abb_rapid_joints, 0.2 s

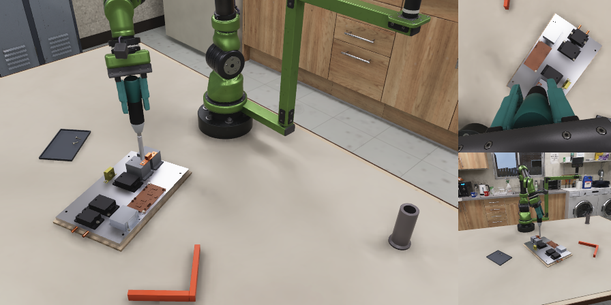R joints 13 -3 14 114 2 72 86, 342 77 233, 14 31 -94, 91 -41 0, 38. Camera 781 890 757, -54 -60 -59, -74 67 0
MoveAbsJ [13.3,-2.7,14.5,114.4,1.5,72.0,85.9], vmax, fine, tool0;
g_MoveTo 38.0;

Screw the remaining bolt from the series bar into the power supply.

MoveAbsJ [13.5,-3.4,14.2,112.8,0.4,74.8,85.4], vmax, fine, tool0;
g_MoveTo 0.0;
